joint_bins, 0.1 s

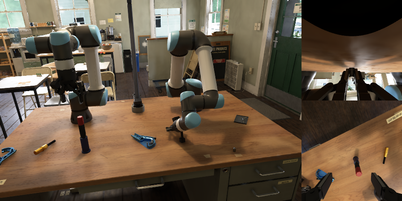R joints -5 -1 94 93 90 20, 553 -330 331, 1 0 -100, -42 -91 -1, 85. L joints 7 29 110 85 72 13, 374 176 24, -79 -21 -58, 26 -97 0, 13. Camera 1472 -83 659, -92 12 -37, 14 99 -4

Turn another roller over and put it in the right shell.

128 128 128 128 128 128 254 128 127 128 127 128 128 0
